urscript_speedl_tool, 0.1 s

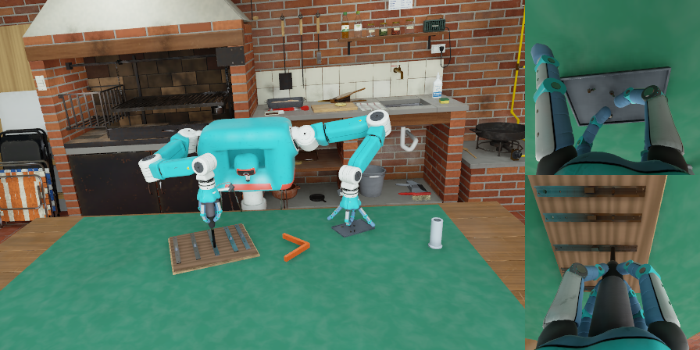R -241 639 1367, -1 100 2, -48 1 -88, 22, tips 0 -17 123, 17 0 123, 0 19 122, -19 0 123. L 307 762 1486, 0 100 0, 47 0 88, 12, tips 0 13 111, 92 0 112, 0 -13 111, -92 0 112. Base. Camera 1543, -2 33 94, 100 7 0

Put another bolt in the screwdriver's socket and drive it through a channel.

speedl(in_tool([0.000, 0.000, 0.000, 0.00, 0.00, 0.00]), a=5) # right
rq_move(240) # right
set_thumb([0.000, 0.000, 0.000]) # right
set_index([0.000, 0.000, 0.000]) # right
set_middle([0.000, 0.000, 0.000]) # right
set_ring([0.000, 0.000, 0.000]) # right
speedl(in_tool([0.000, 0.000, 0.000, 0.00, 0.00, 0.00]), a=5) # left
rq_move(232) # left
set_thumb([0.000, 0.000, 0.000]) # left
set_index([0.000, 0.000, 0.000]) # left
set_middle([0.000, 0.000, 0.000]) # left
set_ring([0.000, 0.000, 0.000]) # left
set_base([0.000, 0.000, 0.00])
